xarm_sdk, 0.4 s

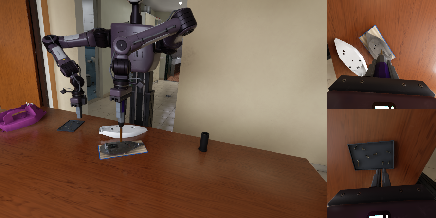R 324 -230 55, 4 4 -100, -96 -28 -5, 5. L 496 134 193, 0 0 -100, 100 -2 0, 29. Base. Camera 1191 495 493, -92 -22 -32, -26 96 8
right.set_servo_cartesian([323.7, -230.1, 55.0, -176.9, 1.6, -73.9])
right.set_gripper_position(41)
left.set_servo_cartesian([496.2, 133.9, 192.7, 180.0, 0.2, 89.1])
left.set_gripper_position(224)
base.move(0.0, 0.0, 0.0)

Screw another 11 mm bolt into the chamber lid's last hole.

right.set_servo_cartesian([321.0, -236.2, 35.2, -180.2, 0.0, -78.4])
right.set_gripper_position(72)
left.set_servo_cartesian([495.6, 133.8, 193.9, 180.0, 0.2, 89.1])
left.set_gripper_position(1)
